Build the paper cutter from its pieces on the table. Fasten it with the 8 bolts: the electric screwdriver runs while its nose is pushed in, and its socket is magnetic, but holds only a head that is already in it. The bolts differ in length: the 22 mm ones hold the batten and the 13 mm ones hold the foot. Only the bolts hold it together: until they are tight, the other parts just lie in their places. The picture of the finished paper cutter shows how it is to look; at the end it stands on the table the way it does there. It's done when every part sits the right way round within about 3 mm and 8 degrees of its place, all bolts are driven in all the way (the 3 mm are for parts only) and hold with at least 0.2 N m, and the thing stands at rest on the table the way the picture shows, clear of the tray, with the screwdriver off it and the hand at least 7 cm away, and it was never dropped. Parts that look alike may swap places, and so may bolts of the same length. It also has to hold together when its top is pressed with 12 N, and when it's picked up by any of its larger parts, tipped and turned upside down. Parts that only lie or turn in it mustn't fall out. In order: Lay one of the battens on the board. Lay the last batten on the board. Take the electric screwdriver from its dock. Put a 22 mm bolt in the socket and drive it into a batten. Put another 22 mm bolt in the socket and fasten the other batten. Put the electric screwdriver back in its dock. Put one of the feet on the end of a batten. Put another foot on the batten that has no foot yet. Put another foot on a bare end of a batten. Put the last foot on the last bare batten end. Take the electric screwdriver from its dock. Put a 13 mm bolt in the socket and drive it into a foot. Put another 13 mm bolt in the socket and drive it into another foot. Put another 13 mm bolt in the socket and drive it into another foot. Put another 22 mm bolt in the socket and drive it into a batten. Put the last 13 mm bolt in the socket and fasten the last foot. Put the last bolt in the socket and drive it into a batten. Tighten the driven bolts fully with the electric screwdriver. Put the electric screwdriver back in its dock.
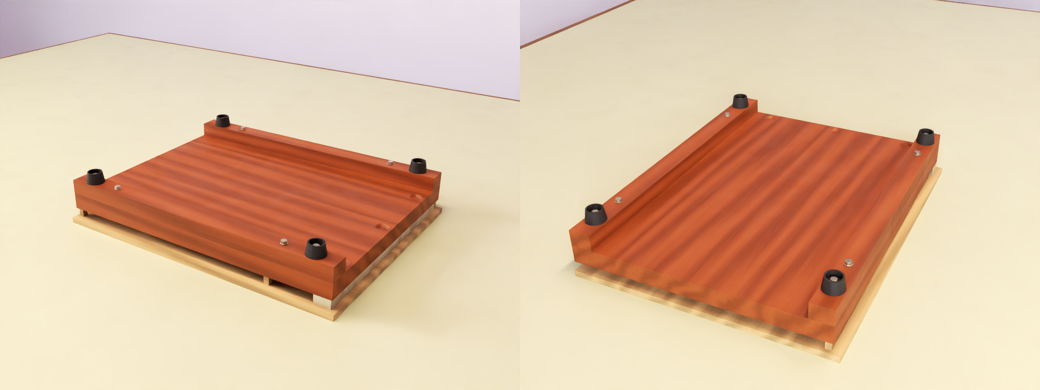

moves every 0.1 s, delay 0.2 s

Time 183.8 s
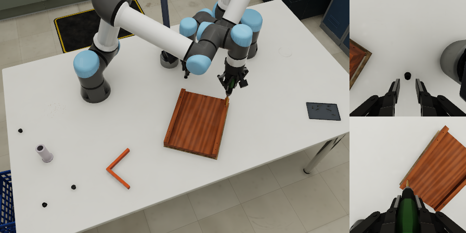C557 R551757455501600501406501465028 L506795511499600500465500594033

hold
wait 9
R500500500
R500503500
R500506500
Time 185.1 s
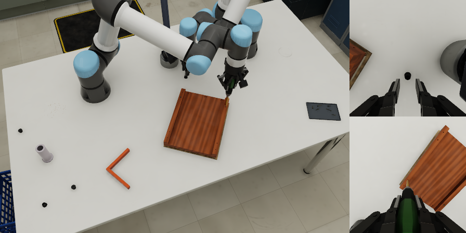C557 R551757455501600501406501465028 L506795511499600500465500594033

R500506500
R500506500
R500506500
R500506500
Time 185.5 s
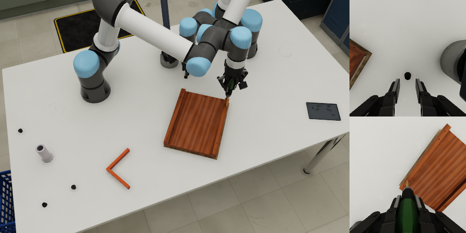C557 R552759455501600501406501465028 L506795511499600500465500594033

R500507500
hold
hold
hold
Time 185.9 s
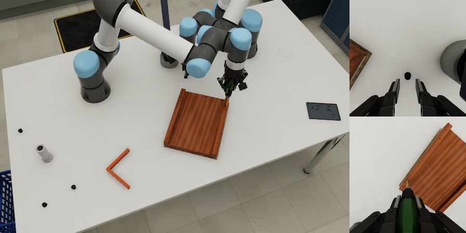C557 R552761455501600501406501465028 L506795511499600500465500594033

hold
hold
hold
hold
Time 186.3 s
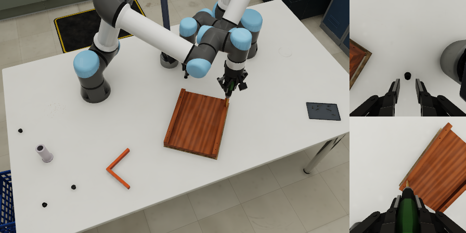C557 R552761455501600501406501465028 L506795511499600500465500594033

R500505500
hold
R500505500
R500506500
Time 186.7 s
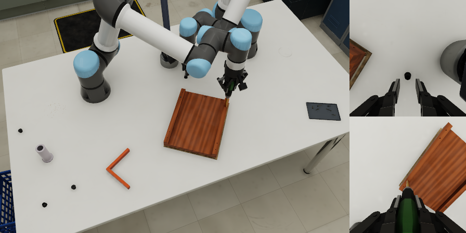C557 R552761455501600501406501465028 L506795511499600500465500594033

hold
hold
hold
hold
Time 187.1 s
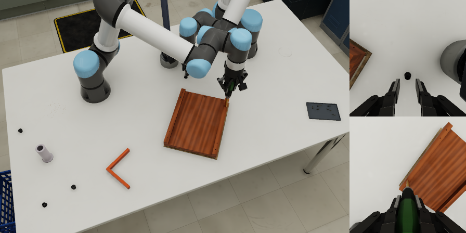C557 R552761455501600501406501465028 L506795511499600500465500594033

R500506500
hold
hold
hold
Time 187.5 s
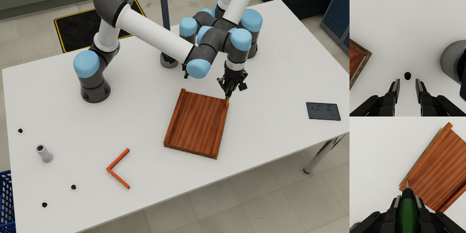C557 R552761455501600501406501465028 L506795511499600500465500594033

hold
hold
R500506500
hold
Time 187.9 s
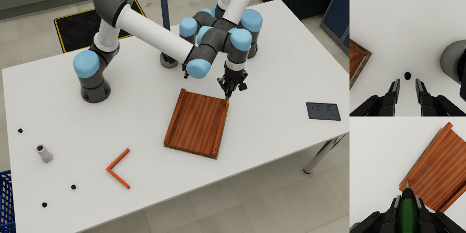C557 R552761455501600501406501465028 L506795511499600500465500594033

hold
hold
hold
hold
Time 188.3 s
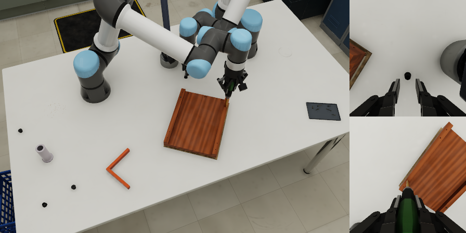C557 R552762455501600501406501465028 L506795511499600500465500594033

R499506500
hold
R500506500
hold
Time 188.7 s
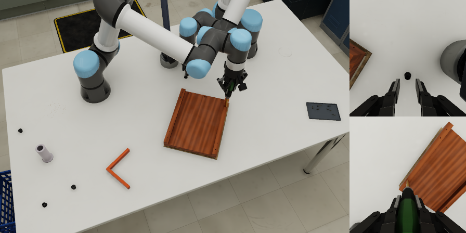C557 R552762455501600501406501465028 L506795511499600500465500594033

hold
hold
hold
hold
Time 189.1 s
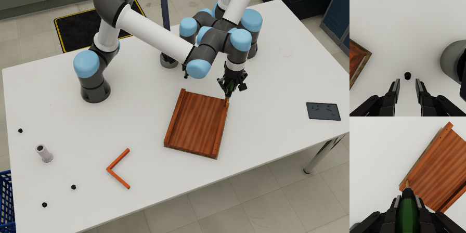C557 R552762455501600501406501465028 L506795511499600500465500594033

hold
hold
hold
R500506500
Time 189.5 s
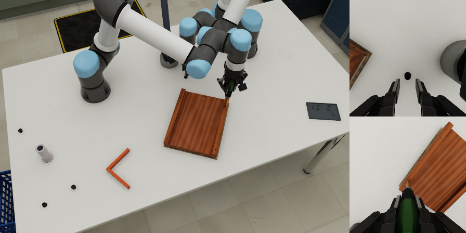C557 R552762455501600501406501465028 L506795511499600500465500594033

hold
hold
hold
hold
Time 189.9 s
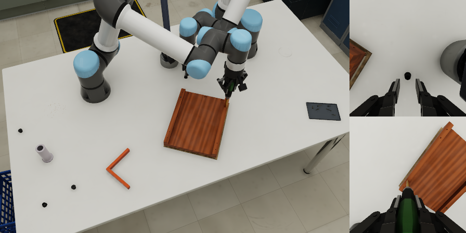C557 R552762455501600501406501465028 L506795511499600500465500594033

hold
hold
hold
hold
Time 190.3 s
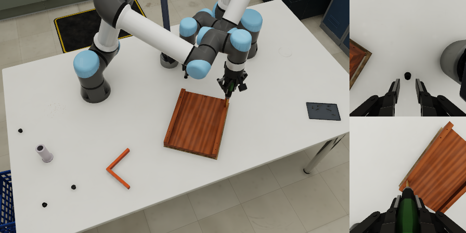C557 R552762455501600501406501465028 L506795511499600500465500594033

hold
hold
R500506500
hold
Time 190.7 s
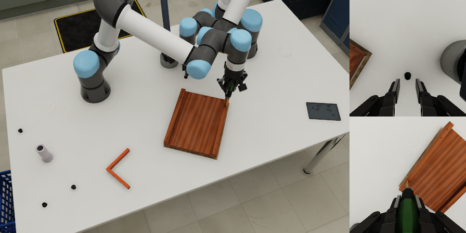C557 R552762455501600501406501465028 L506795511499600500465500594033

hold
hold
hold
hold
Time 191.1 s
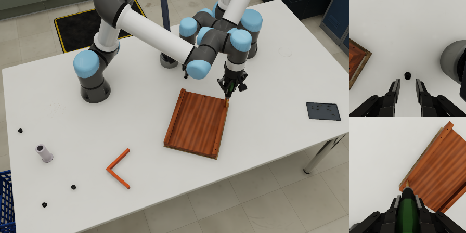C557 R552762455501600501406501465028 L506795511499600500465500594033

hold
hold
hold
hold
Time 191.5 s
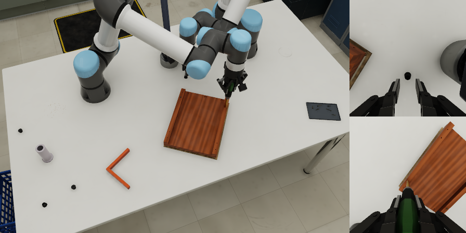C557 R552762455501600501407501464028 L506795511499600500465500594033

hold
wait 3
R499506500
hold
hold
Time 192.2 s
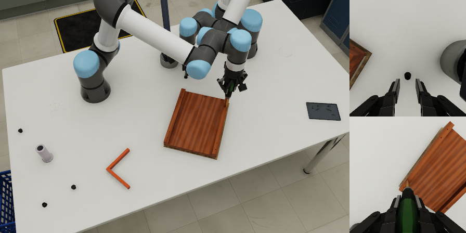C557 R552762455501600501406501465028 L506795511499600500465500594033

hold
hold
hold
hold
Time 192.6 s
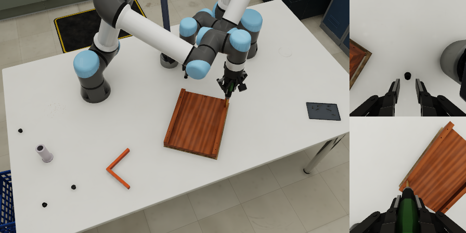C557 R552762455501600501406502465028 L506795511499600500465500594033

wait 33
R500505500
R500502500
R500498500
R500491500
R498483500
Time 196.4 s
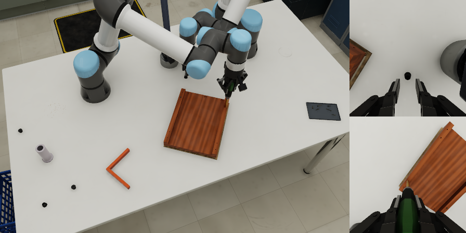C557 R552762455501600501406501465028 L506795511499600500465500594033

R489471497
R477468493
R464474488
R453482484
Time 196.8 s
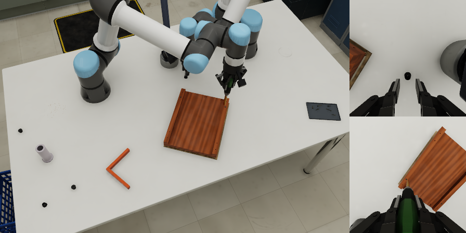C557 R548753454502600501406502465028 L506795511499600500465500594033

R449489484
R448493485
R448496486
R449498487
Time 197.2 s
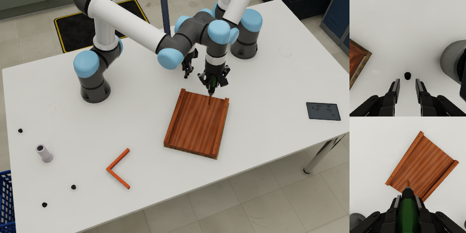C557 R528746447502600501406502465028 L506795511499600500465500594033

R449499487
R449498487499499501500
R448497487
R449496486
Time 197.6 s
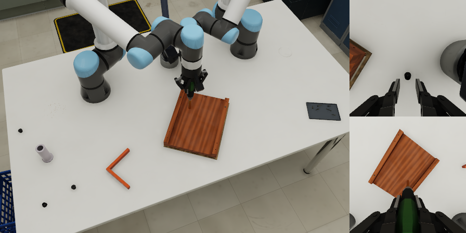C557 R505746441502600501406502465028 L506795511499600500465500594033

R449497485
R449497484
R449496484
R448495485
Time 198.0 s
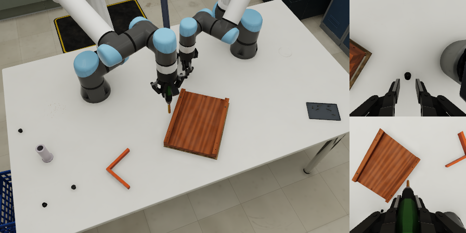C557 R483745435502600501407502464028 L506795511499600500465500594033

R450496485
R452497485
R452497485
R451497485500500502500
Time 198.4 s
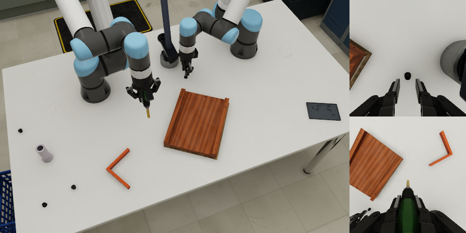C557 R461743428503600501407503464028 L506795511499600500465500594033

R452496483
R452496482
R451496484
R451496486
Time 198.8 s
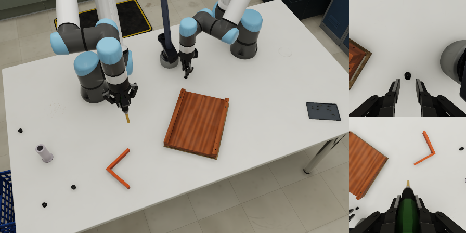C557 R440742421502600501407502464028 L506795511499600500465500594033

R450496486
R449495487
R449495486
R448495484
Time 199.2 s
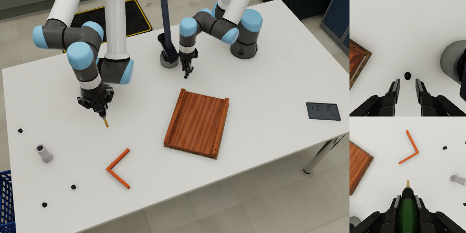C557 R418741415502600501407502464028 L506795511499600500465500594033

R448497484
R450499484
R449498485
R447496485
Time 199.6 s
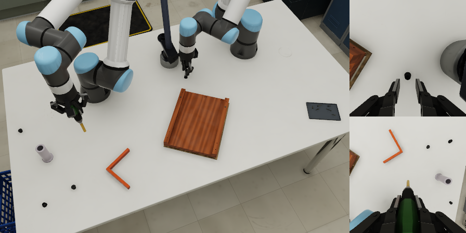C557 R396740408502600501407502464028 L506795511499600500465500594033

R449498487
R450501488
R451503487
R451505486
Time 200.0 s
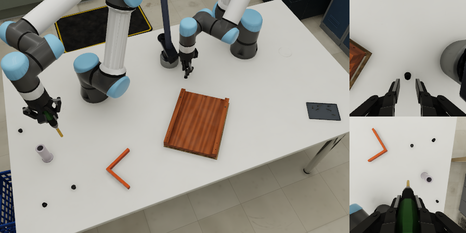C557 R374739402502600501407502464028 L506795511499600500465500594033

R459510488
R469513491499500501500
R483512494
R492509497
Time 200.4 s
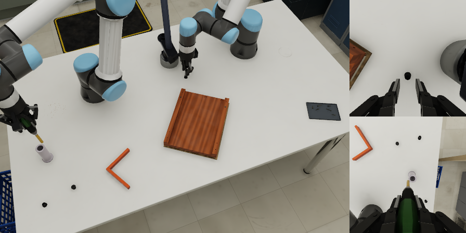C557 R355743396502600501407502464028 L506795511499600500465500594033

R498504499
hold
hold
hold
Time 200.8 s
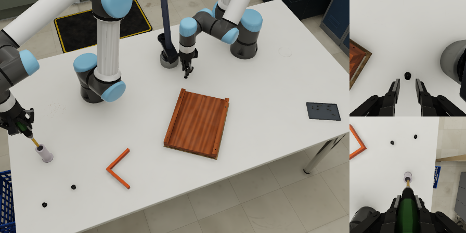C557 R351746395501600500407501464028 L506795511499600500465500594033

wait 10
R500500500
R500509499
R501521499
R501528500
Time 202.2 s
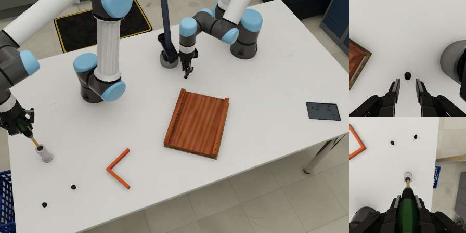C557 R352747395501600500407501464028 L506795511499600500465500594033

R501530500
R501529499
R501529499
R500524500
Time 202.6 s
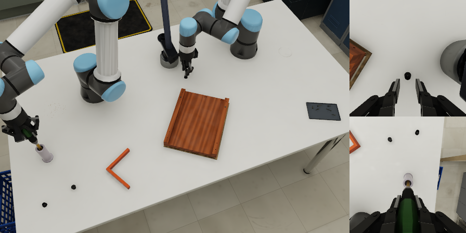C557 R352759395501600500407501464028 L506795511499600500465500594033

R500518500
R501513500
R501509500
R500505500
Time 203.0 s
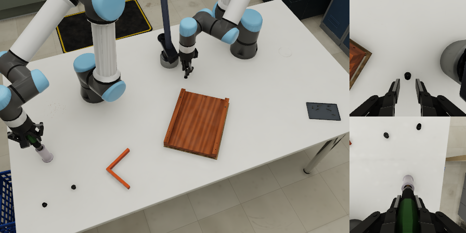C557 R352769394501600500407501464028 L506795511499600500465500594033

R500503501
R500501500
hold
hold
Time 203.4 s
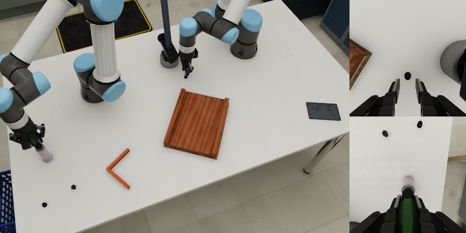C557 R352772395501600500407501464028 L506795511499600500465500594033

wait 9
R500500500
hold
R500501500
R500501500500500500520
R500501500
hold
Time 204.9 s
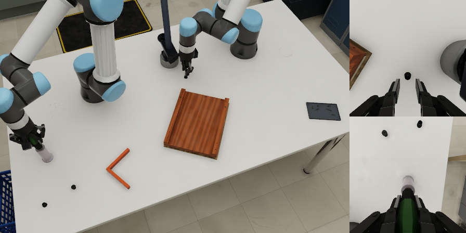C557 R352772394501600500407501464028 L506795511499600500465500594033

R500500500
R500499500
hold
hold
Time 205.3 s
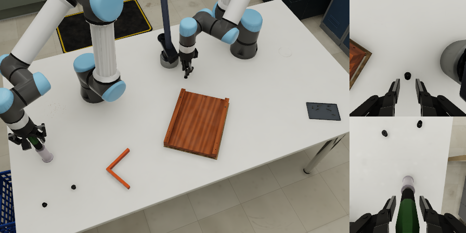C557 R352772394501600500407501464048 L506795511499600500465500594033

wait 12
L500507500
L501516501
L502518501
L502514500
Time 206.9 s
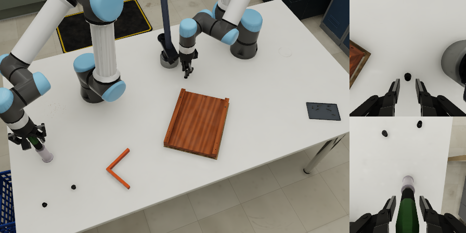C557 R352772394501600500407501464048 L506797511500600500465500594033

L501509500
L500506500
L500504500
L500503500500500500467
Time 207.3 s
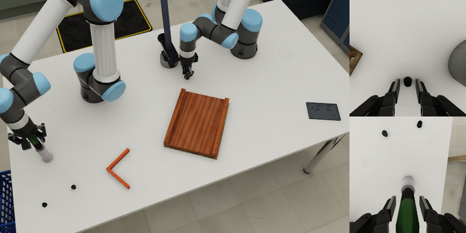C557 R352772394501600500407501464048 L506803511500600500465500594033

hold
hold
hold
hold
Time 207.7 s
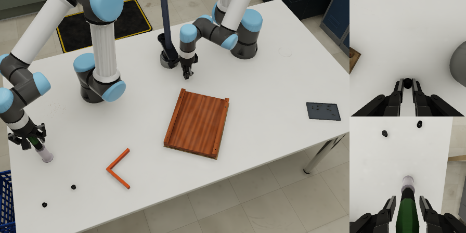C557 R352772394501600500407501464048 L506804511500600500465500594017

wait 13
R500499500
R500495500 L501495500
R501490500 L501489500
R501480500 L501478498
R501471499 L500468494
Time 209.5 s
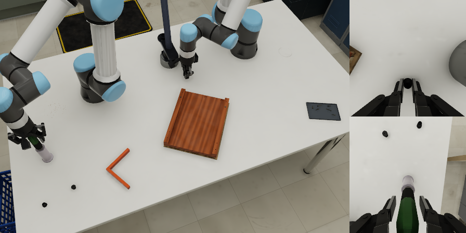C557 R352770394501600500407501464048 L507802511499600500465500594017

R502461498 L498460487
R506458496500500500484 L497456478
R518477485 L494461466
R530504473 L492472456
